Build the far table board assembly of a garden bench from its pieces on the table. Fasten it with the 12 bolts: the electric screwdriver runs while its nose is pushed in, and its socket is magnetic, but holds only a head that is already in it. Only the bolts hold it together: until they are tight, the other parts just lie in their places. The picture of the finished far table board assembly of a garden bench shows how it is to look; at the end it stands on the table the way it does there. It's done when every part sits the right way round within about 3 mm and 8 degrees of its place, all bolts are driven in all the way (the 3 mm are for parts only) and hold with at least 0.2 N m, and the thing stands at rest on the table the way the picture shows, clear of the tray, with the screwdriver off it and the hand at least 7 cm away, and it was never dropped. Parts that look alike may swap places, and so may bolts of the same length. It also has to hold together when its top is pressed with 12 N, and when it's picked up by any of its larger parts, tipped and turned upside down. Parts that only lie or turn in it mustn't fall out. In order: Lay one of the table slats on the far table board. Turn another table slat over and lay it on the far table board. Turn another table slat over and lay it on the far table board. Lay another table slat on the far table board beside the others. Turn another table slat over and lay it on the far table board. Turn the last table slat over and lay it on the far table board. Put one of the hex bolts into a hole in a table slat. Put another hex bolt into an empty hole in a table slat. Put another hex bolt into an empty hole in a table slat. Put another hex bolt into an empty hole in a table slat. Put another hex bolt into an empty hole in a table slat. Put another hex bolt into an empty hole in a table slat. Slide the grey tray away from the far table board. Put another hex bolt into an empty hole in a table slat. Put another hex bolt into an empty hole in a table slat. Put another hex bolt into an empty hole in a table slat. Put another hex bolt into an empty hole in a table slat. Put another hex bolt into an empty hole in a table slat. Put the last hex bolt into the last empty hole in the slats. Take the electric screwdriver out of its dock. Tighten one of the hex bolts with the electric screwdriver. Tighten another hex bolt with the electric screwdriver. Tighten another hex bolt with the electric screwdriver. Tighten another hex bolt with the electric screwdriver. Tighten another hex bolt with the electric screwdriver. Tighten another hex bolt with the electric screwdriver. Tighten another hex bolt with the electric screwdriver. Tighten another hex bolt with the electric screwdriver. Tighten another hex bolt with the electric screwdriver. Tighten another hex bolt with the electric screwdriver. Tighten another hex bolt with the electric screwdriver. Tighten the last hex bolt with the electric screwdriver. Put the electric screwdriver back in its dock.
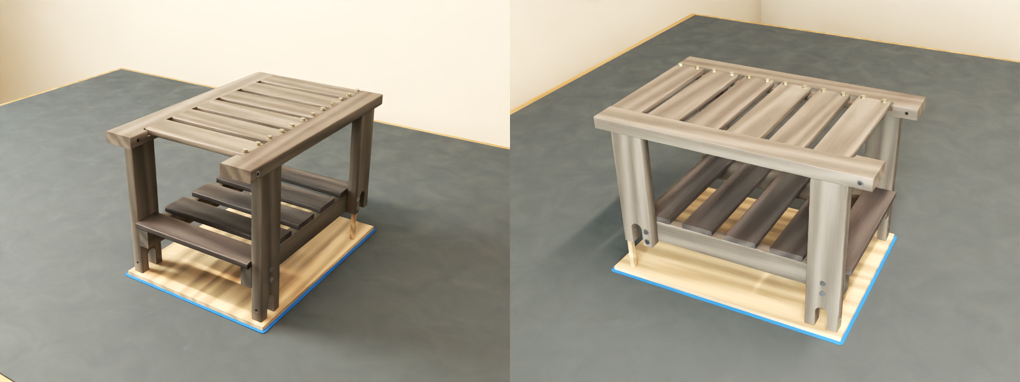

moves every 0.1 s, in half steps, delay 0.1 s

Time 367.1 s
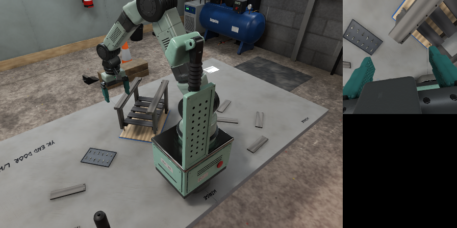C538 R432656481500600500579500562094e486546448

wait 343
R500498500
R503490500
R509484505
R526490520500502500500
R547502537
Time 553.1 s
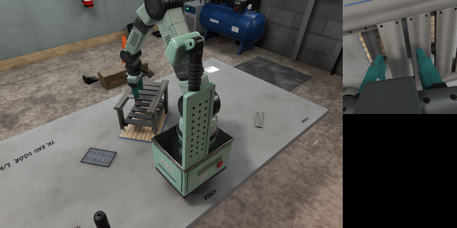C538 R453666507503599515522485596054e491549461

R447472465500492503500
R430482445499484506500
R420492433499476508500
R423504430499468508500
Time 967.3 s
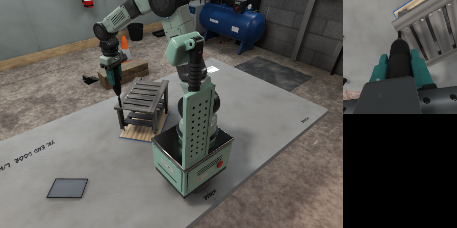C538 R433635482500600500553500585037e496541445

R503478518
R508488529
R509498528
R506502518
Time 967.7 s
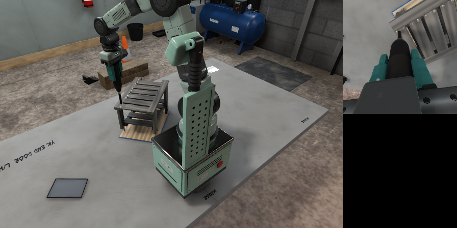C538 R434632486500600500553500585037e497541445

R502504509
R500506503
R500504500
R500504500
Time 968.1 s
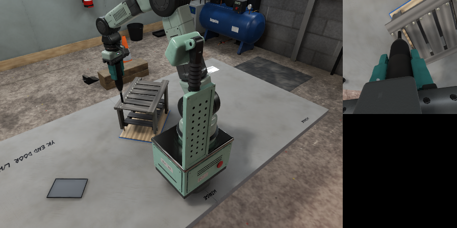C538 R435633488500600500553500585037e496542446

R500502500
R500504500
hold
R500504500
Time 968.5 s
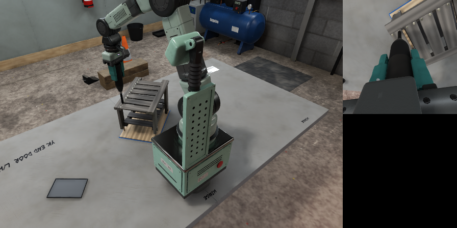C538 R435634488500600500553500585037e496542446

hold
R498506501
R498506501
R500508500
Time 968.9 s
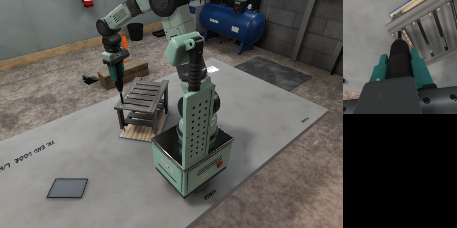C538 R435634488500600500553500585037e496542447

R500508500
R500510500
hold
R500508500
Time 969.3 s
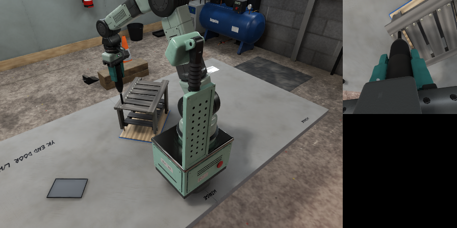C538 R435635489500600500553500585037e495542447

hold
hold
hold
R502506499
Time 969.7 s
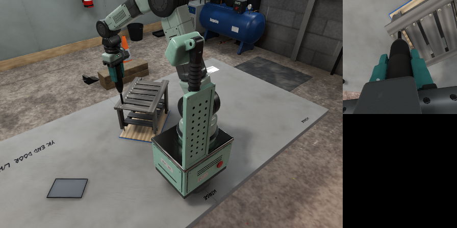C538 R435635489500600500553500585037e495542447

hold
hold
R500506500
R500508500
